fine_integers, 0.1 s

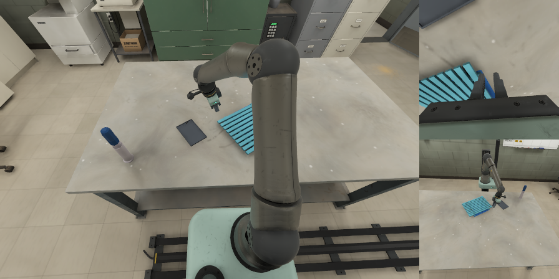R 621 104 77, 16 -27 -95, 95 30 8, 17. Base. Camera 5 149 670, 57 -1 -82, -2 -100 0
62056,10402,7656,16905,22846,-1749,1695,0,0,0

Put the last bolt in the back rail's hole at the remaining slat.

61249,13157,7546,14932,23023,-2058,1695,0,0,0
